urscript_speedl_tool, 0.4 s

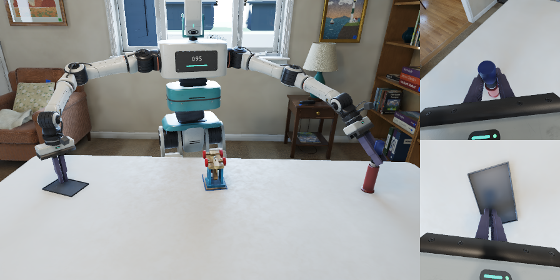R -603 622 1010, 0 100 0, -68 0 -73, 6. L 637 500 948, 47 71 -53, -75 0 -66, 30. Base. Camera 642, 0 40 91, 100 0 0

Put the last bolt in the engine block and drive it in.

speedl(in_tool([0.063, -0.039, -0.109, 0.06, 0.18, -0.02]), a=5) # right
rq_move(255) # right
speedl(in_tool([0.100, 0.004, -0.095, 0.00, 0.00, 0.00]), a=5) # left
rq_move(254) # left
set_base([0.000, 0.000, 0.000])
